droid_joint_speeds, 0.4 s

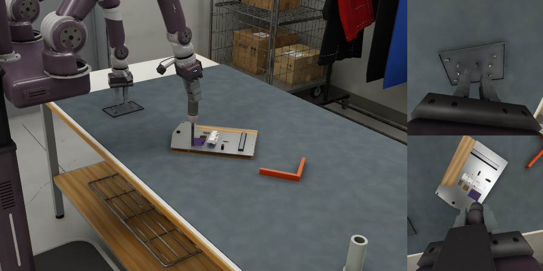R joints 3 35 20 106 -8 5 9, 483 -216 212, 26 -3 -97, -7 -100 1, 36. L joints 7 62 27 82 -19 8 86, 439 244 36, 1 5 -100, -96 29 1, 24. Torso joints 816. Base. Camera -430 -1482 845, 54 71 -45, 80 -59 2

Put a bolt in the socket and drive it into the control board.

[0.00, 0.00, 0.00, 0.00, 0.00, 0.00, 0.00, 0.72, 0.00, 0.00, 0.00, 0.00, 0.00, 0.00, 0.00, 0.75, 0.000, 0.000, 0.000, 0.000]
